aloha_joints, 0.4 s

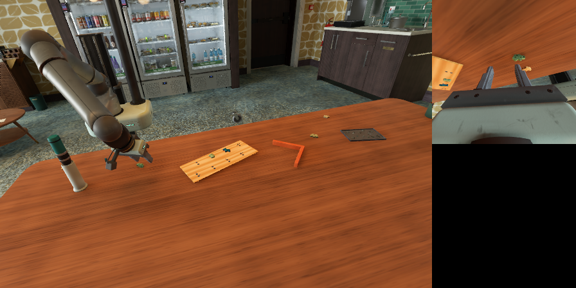R joints 7 53 35 91 -6 65 -129, 489 206 62, -46 21 -86, -43 -90 1, 47. Torso joints 474. Base. Camera 1212 367 522, -84 15 -53, 22 97 -8
[0.130, 0.923, 0.610, 1.582, -0.110, 1.139, -2.255, 0.43, 0.474, 0.000, 0.000, 0.000]

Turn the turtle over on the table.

[-0.143, 0.587, 0.373, 1.997, -0.432, 0.620, -1.852, 0.43, 0.474, 0.000, 0.000, 0.000]
